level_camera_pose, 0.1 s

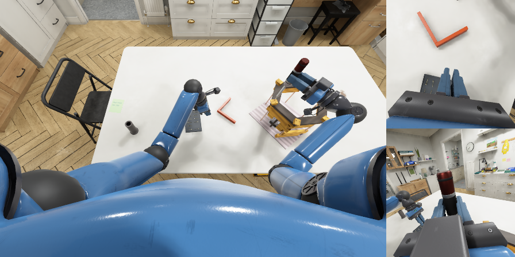R 397 459 450, -65 0 76, 76 0 65, 30. L 79 716 446, 36 93 6, 15 1 -99, 10. Base. Head 0 64. Camera 826, 0 90 44, 100 0 0
R599615363435500576576500565030 L520679361536593506515501401010 B500500500 E500500

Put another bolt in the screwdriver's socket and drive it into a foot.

R599615362435500576576500565000 L509686361512599502515500401010 E501500
